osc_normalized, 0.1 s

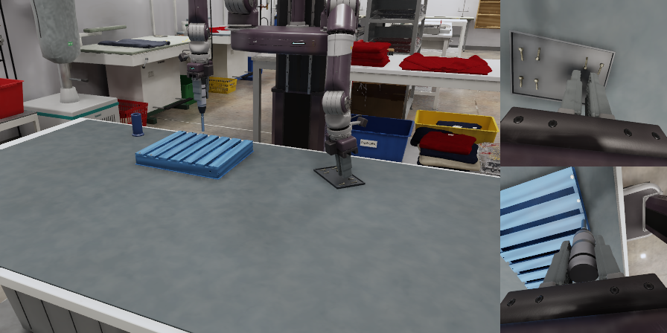R 306 -242 185, -1 -1 -100, -100 9 1, 33. L 444 319 33, -16 16 -97, 72 69 -1, 12. Base. Camera 1628 515 532, -85 -36 -38, -39 92 0

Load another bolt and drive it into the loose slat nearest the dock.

[0.002, -0.002, -0.013, 0.000, 0.000, 0.000, 1.00, -0.022, 0.024, -0.006, 0.000, 0.000, 0.000, 0.75, 0.000, 0.000, 0.000]
